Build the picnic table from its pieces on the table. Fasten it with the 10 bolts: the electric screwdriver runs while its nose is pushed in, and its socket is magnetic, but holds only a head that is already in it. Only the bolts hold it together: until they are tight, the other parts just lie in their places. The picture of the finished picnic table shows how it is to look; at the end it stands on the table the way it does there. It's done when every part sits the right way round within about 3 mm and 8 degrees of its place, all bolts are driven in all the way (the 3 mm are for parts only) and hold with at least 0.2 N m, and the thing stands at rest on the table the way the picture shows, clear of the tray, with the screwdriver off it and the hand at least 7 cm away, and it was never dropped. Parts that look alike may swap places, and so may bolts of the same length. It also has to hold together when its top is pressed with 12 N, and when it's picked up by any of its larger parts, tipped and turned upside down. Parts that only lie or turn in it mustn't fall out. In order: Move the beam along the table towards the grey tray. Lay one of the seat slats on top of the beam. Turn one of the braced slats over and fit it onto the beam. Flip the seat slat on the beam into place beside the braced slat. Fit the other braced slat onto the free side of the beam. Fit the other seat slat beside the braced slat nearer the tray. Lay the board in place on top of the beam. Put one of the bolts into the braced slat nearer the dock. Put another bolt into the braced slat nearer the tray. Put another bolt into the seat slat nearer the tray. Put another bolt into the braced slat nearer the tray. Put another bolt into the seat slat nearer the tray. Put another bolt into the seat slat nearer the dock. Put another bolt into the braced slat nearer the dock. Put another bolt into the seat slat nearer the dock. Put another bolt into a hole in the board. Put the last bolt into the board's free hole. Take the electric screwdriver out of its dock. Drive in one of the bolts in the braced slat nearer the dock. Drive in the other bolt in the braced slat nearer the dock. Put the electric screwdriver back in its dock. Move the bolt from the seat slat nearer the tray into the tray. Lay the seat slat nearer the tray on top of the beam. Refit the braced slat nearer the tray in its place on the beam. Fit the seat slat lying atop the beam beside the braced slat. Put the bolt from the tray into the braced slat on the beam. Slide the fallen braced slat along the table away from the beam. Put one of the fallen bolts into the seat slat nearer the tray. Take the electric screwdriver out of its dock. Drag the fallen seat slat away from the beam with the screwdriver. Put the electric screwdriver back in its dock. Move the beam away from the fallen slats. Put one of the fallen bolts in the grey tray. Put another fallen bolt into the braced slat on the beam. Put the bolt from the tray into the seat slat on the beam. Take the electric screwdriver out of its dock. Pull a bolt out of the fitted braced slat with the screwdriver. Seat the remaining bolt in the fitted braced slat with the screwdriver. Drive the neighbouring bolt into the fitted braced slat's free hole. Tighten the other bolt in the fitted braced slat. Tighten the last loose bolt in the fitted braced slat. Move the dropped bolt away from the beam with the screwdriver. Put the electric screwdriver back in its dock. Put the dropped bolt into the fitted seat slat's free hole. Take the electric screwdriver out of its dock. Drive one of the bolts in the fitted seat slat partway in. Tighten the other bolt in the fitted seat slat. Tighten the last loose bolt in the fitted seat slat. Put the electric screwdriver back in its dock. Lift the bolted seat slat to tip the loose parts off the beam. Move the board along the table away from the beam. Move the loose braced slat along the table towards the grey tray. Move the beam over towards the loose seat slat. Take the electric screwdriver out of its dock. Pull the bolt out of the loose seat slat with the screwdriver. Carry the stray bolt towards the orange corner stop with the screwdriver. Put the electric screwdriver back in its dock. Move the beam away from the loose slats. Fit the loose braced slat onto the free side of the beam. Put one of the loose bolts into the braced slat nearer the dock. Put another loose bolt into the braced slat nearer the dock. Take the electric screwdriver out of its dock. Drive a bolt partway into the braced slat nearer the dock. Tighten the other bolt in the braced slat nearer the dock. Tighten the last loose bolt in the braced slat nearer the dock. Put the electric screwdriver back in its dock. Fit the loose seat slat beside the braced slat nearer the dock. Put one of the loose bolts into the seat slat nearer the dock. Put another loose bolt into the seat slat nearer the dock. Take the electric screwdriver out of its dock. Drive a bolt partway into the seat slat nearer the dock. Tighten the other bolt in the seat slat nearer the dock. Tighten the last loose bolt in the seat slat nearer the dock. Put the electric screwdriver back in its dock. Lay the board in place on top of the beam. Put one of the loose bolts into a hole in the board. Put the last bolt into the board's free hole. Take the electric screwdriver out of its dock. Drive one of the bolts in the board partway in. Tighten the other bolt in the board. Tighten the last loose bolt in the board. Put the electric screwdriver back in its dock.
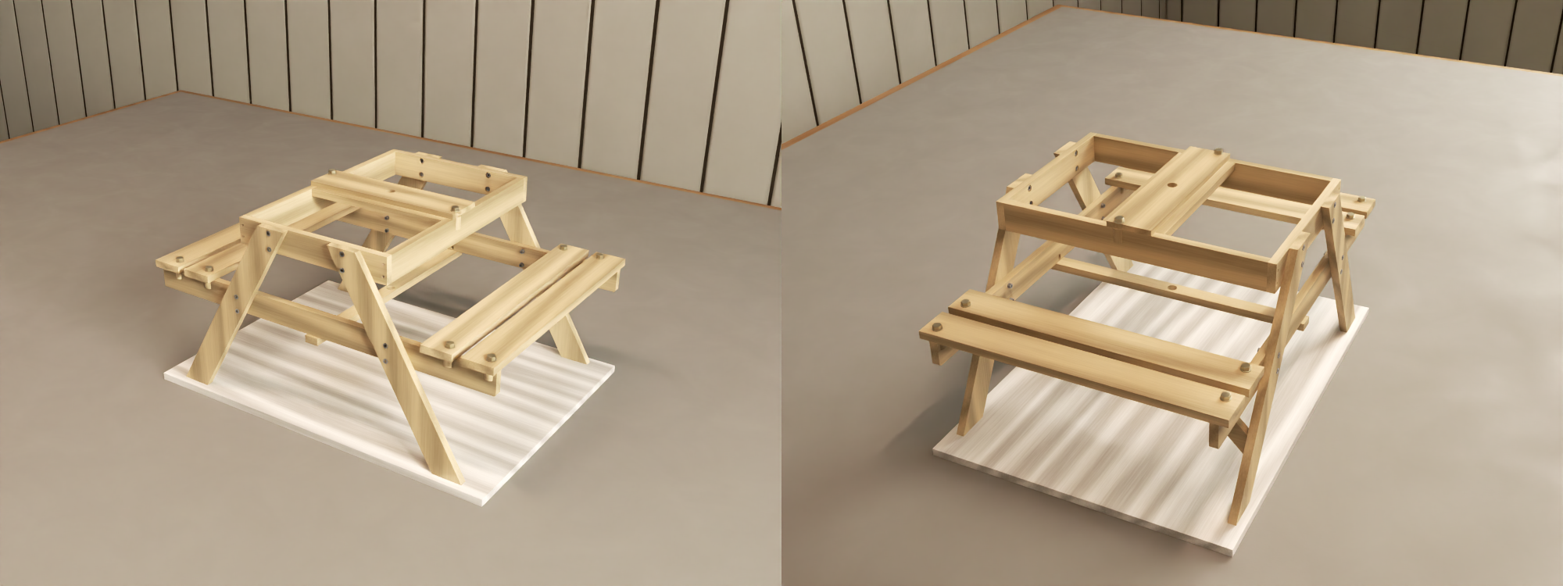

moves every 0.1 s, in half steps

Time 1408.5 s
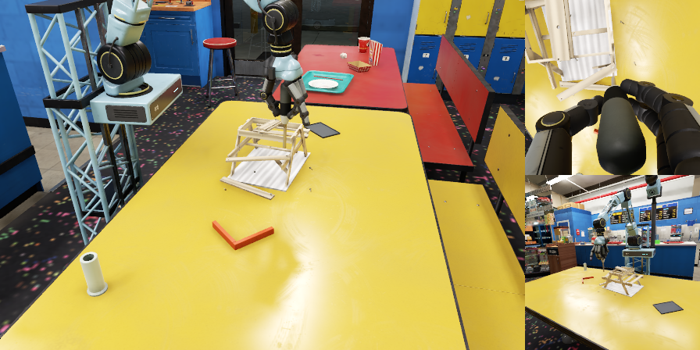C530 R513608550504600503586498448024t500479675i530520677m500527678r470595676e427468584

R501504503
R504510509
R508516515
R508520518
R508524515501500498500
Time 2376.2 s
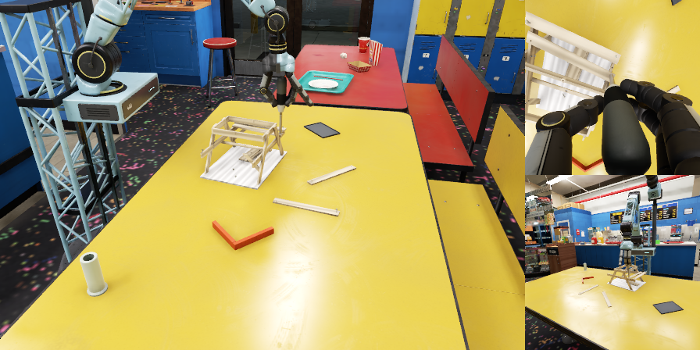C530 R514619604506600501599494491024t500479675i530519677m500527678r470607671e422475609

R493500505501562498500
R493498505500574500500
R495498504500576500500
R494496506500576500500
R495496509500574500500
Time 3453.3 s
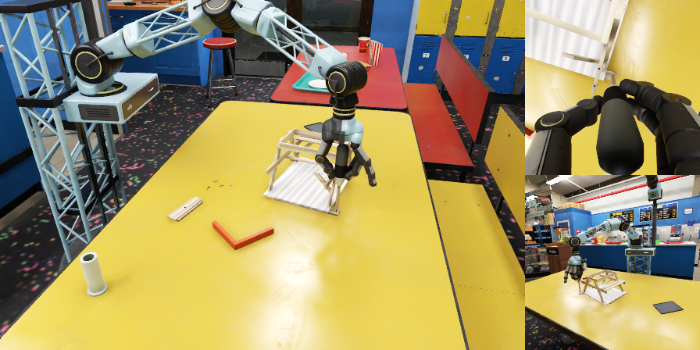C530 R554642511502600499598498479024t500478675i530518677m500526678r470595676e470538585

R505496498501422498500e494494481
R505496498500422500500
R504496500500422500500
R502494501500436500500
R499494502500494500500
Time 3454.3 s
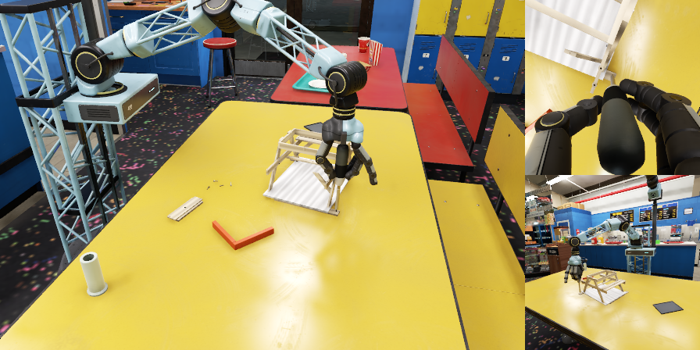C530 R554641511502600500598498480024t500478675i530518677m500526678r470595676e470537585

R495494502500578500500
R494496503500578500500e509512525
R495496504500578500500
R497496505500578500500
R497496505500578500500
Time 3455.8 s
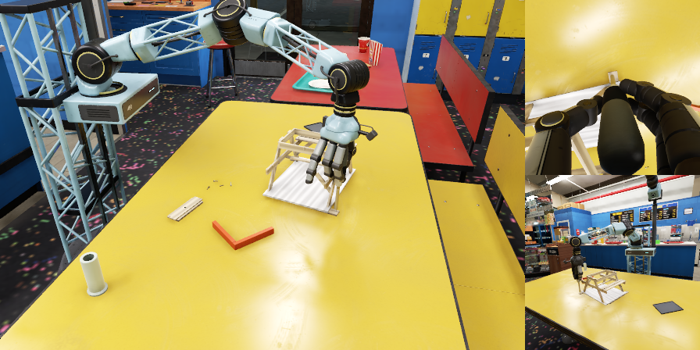C530 R553641514497600499428497431024t500478675i530518677m500526678r470595676e476549597

hold
hold
hold
hold
hold
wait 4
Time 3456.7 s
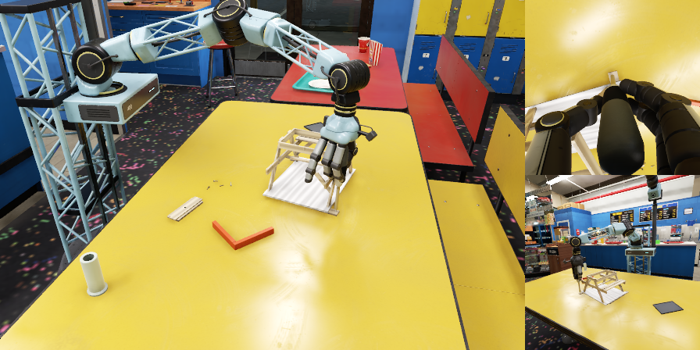C530 R553641514497600499427497432024t500478675i530518677m500526678r470595676e476549597

hold
hold
hold
hold
hold
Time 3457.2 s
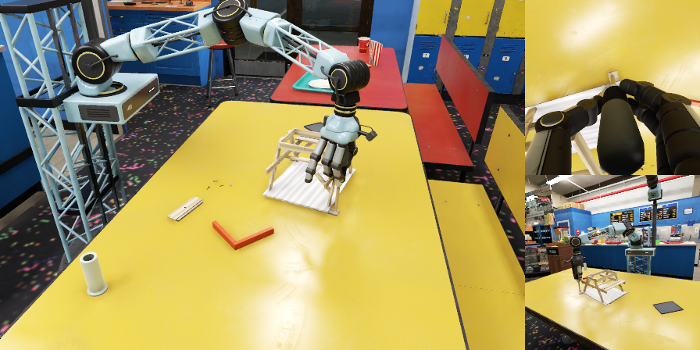C530 R553641514497600499427497432024t500478675i530518677m500526678r470595676e476549597

hold
hold
hold
hold
R498496499501486498500
R496496498501454498500e498490504
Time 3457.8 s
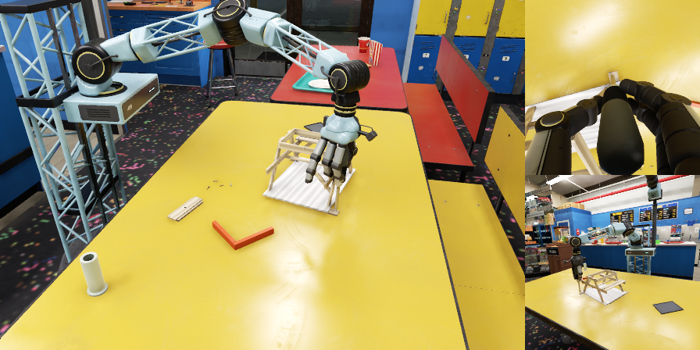C530 R553641514498600499430498429024t500478675i530518677m500526678r470595676e475549596

R495494497500430500500
R496494498498422499500
R496496495498422499500
R496496495500422500500
R498496495500422500500e494486490
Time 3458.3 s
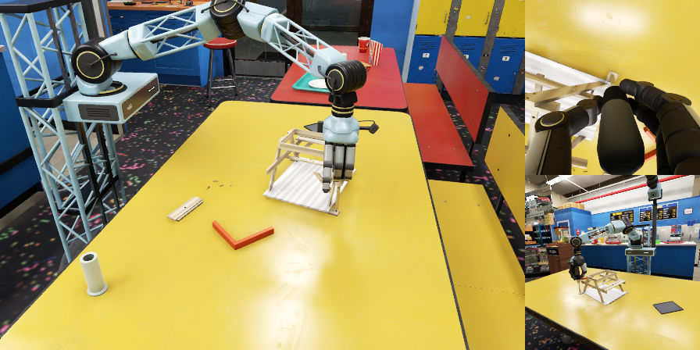C530 R552642513499600498493498400024t500478675i530518677m500526678r470595676e474544595

R498494495500422500500
R498496495500422500500
R499494493500422500500
R500494496500422500500e494486486
R502494496500422500500
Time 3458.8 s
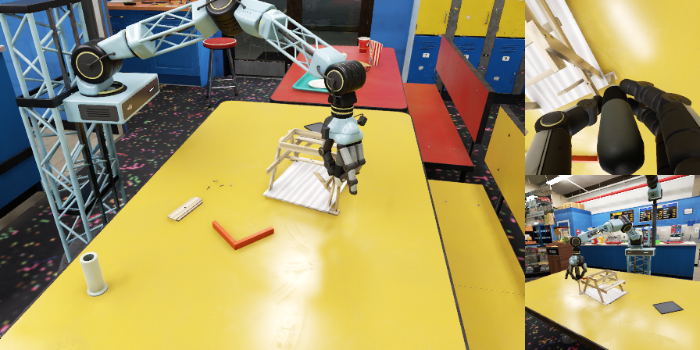C530 R552641512501600498562498422024t500478675i530518677m500526678r470595676e472540591

R503498495500422500500
R503496495501422498500
R504494497501422498500
R504494497500422500500e494492481
R504496497500422500500
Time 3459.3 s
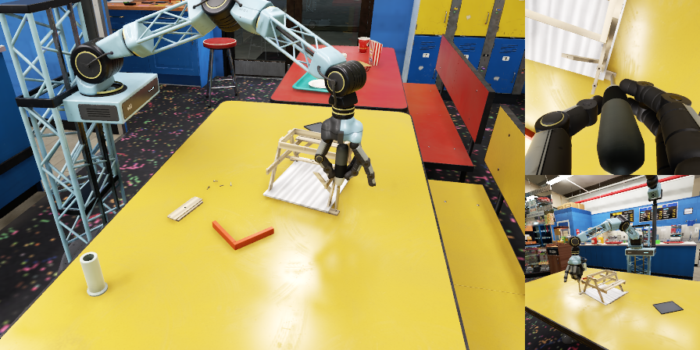C530 R553641511502600499599498484024t500478675i530518677m500526678r470595676e470537585

R503496499500422500500
R503494499500422500500
R506494501500422500500
R504496500501452498500
R499496502501514498500e503506506
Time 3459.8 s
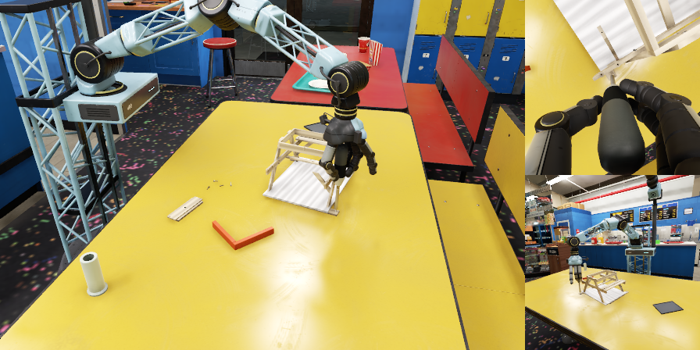C530 R555641510503600501588497548024t500478675i530518677m500526678r470595676e468535579

R493496501500562500500
R494496503502578501500
R495494502502580501500
R494494499500580500500
R496496503500578500500e511508526
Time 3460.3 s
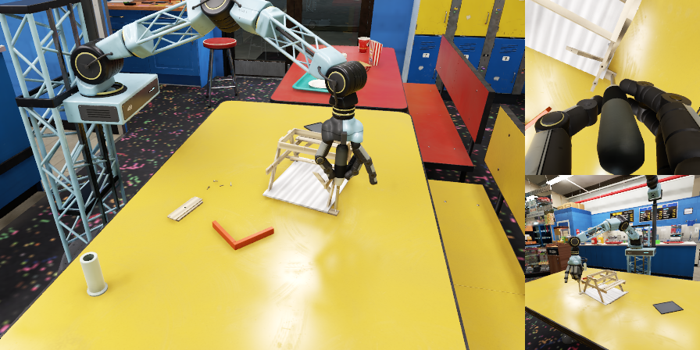C530 R553641511502600499598498483024t500478675i530518677m500526678r470595676e470537585

R495496504500578500500
R495498504500578500500
R495498504500578500500
R497494505501578498500e507514522
R497494505500578500500
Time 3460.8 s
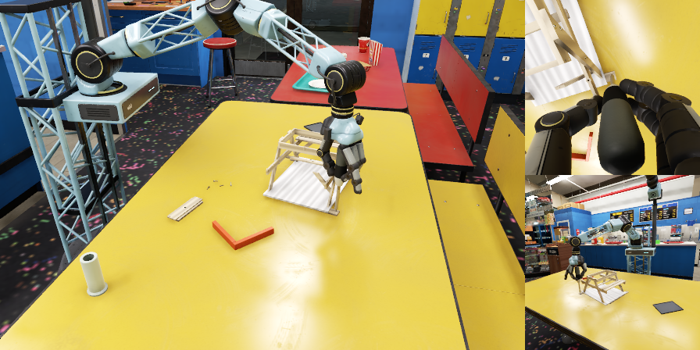C530 R552641512501600498561498421024t500478675i530518677m500526678r470595676e472540591

R499496506500578500500
R499496506500578500500
R499494506500578500500
R501494507500578500500e509518516
R501496507500578500500
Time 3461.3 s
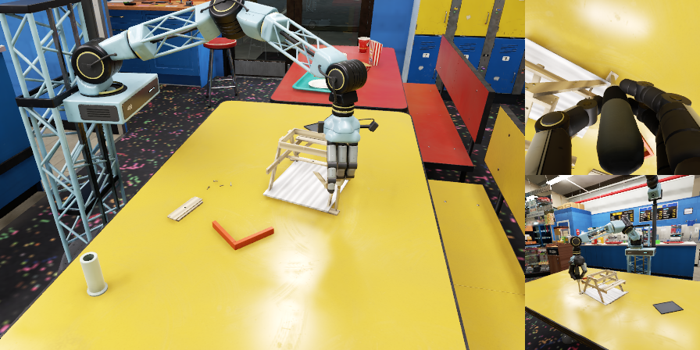C530 R552641513499600498491498400024t500478675i530518677m500526678r470595676e474545595

R502498505500578500500
R502498505501578498500
R503496504498578499500e505520507
R504496505500562500500
R502496501500530500500
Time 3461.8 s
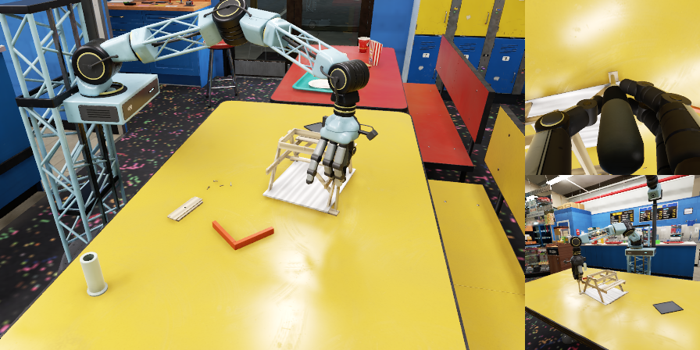C530 R553641515497600499429497429024t500478675i530518677m500526678r470595676e476550597

hold
hold
R501496503500500500500
R500496500
hold
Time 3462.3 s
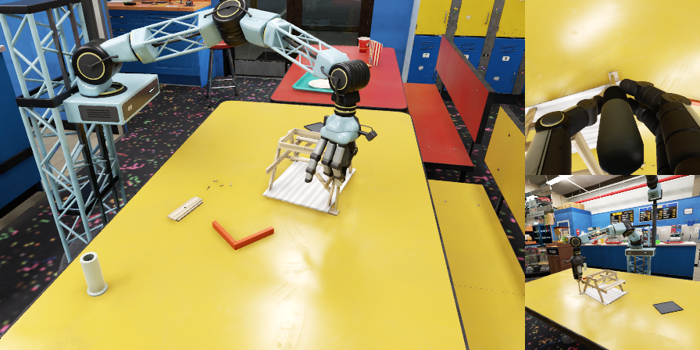C530 R553641514497600499427497432024t500478675i530518677m500526678r470595676e476550597

hold
hold
hold
hold
hold
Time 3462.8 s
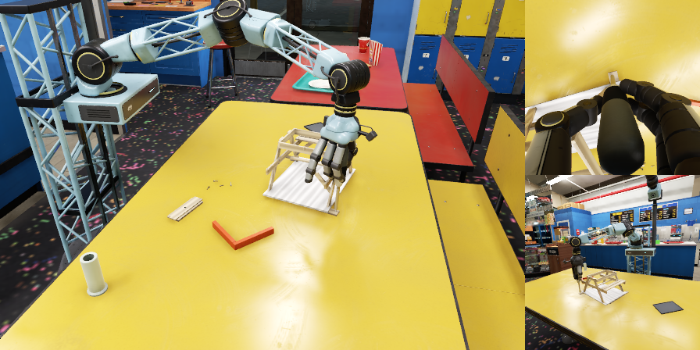C530 R553641514497600499427497432024t500478675i530518677m500526678r470595676e476550597

hold
hold
hold
hold
hold
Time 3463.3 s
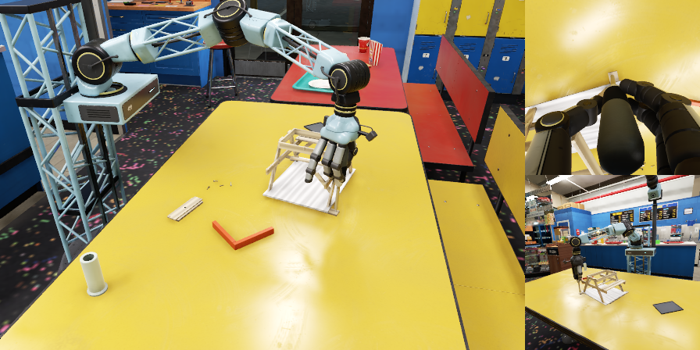C530 R553641514497600499427497432024t500478675i530518677m500526678r470595676e476550597

hold
hold
hold
R499496502500488500500
R498496499500458500500
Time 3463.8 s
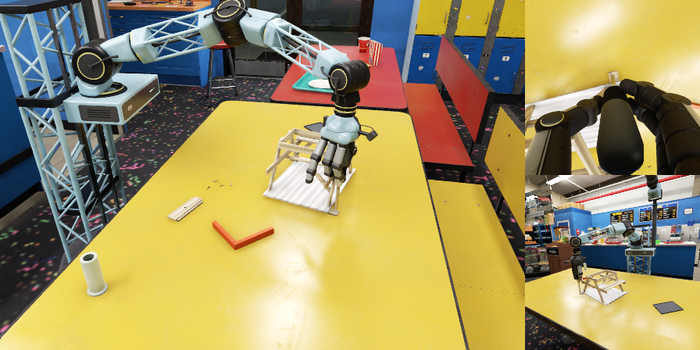C530 R553641514497600499432497426024t500478675i530518677m500526678r470595676e476550597

R497494496501432498500e497482501
R496494495501422498500m500479493
R496496495498422499500
R496496495498422499500
R497494496500422500500
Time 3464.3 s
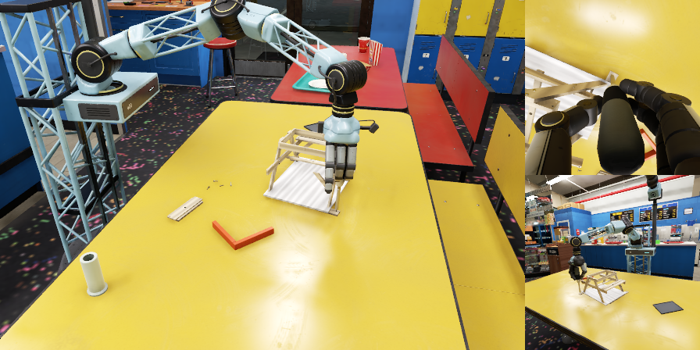C530 R553641513500600498499498400024t500478675i530518677m500526678r470595676e474545595

R498494495500422500500e493486487
R499494493500422500500
R500496496500422500500
R500492496501422498500
R500494496500422500500e492486485
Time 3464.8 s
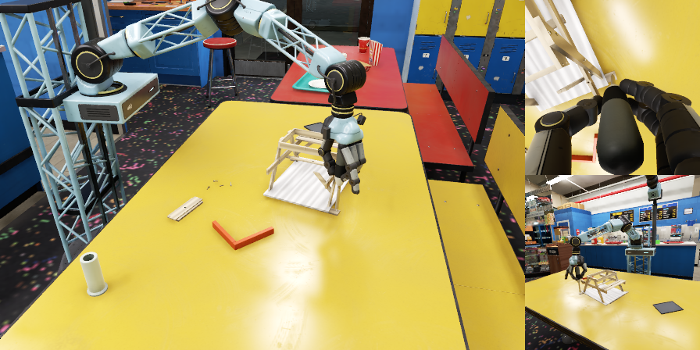C530 R553641512501600498567498425024t500478675i530518677m500526678r470595676e472540591

R500496496500422500500
R504496497500422500500
R504494497501422498500
R504494497501422498500e494490481
R504496497500422500500
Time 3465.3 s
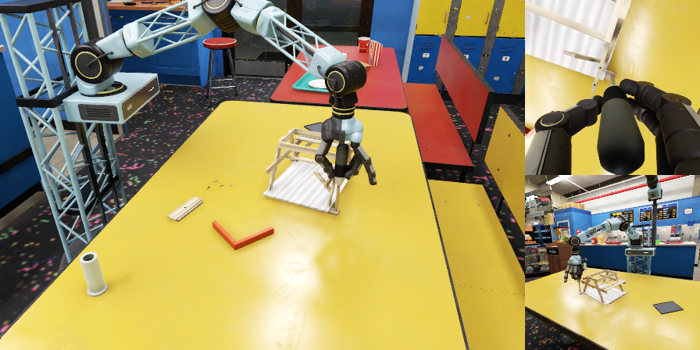C530 R554641511503600500599497490024t500478675i530519677m500526678r470595676e470537586

R504496500500422500500
R504496500500422500500
R504494500500422500500
R502494501500448500500
R497494501501508498500
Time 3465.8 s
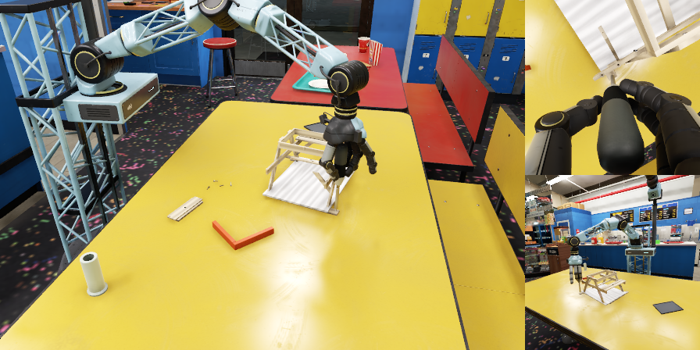C530 R555641511502600501589498546024t500478675i530518677m500526678r470595676e468535580

R495496502503558499500e507508517
R495498502502576501500
R495498502500580500500
R495494502500580500500
R496494503500578500500
